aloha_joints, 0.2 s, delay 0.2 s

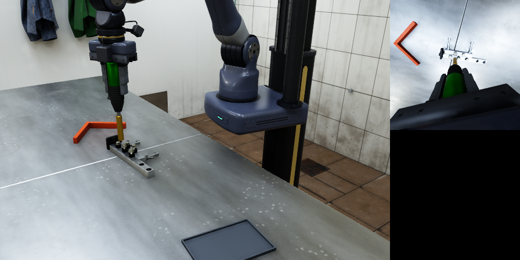R joints -25 40 62 0 78 -19, 546 223 958, -1 -1 -100, -69 73 0, 36. Torso joints 430. Base. Camera 699 1122 1218, -35 -85 -39, -92 38 0
[-0.430, 0.703, 1.081, -0.002, 1.361, -0.326, 0.33, 0.430, 0.000, 0.000, 0.000]

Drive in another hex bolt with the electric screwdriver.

[-0.447, 0.707, 1.077, -0.002, 1.360, -0.309, 0.00, 0.430, 0.000, 0.000, 0.000]
